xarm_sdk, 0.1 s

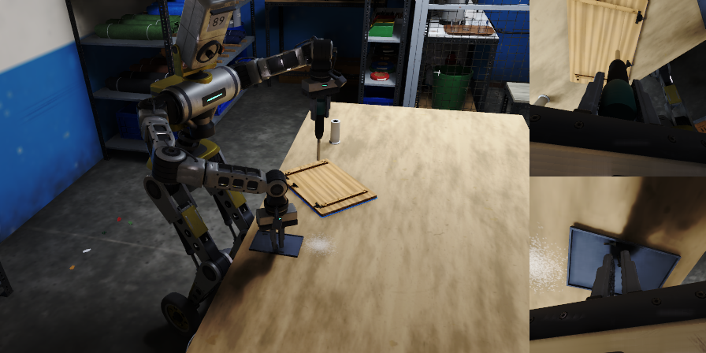R 518 -217 23, 0 0 -100, -65 -76 0, 10. L 462 110 301, 0 0 -100, -48 -88 0, 36. Base. Camera 1148 -1082 888, -53 68 -51, 80 59 -4
right.set_servo_cartesian([518.3, -217.4, 22.9, -179.8, 0.0, -40.5])
right.set_gripper_position(79)
left.set_servo_cartesian([462.2, 109.5, 301.2, 179.9, 0.1, -28.9])
left.set_gripper_position(276)
base.move(0.0, 0.0, 0.0)

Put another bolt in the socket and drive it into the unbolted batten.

right.set_servo_cartesian([518.3, -217.4, 15.9, -179.9, 0.0, -40.8])
left.set_servo_cartesian([462.0, 109.5, 302.4, 179.9, 0.0, -28.9])
left.set_gripper_position(199)
base.move(0.0, 0.1, 0.0)
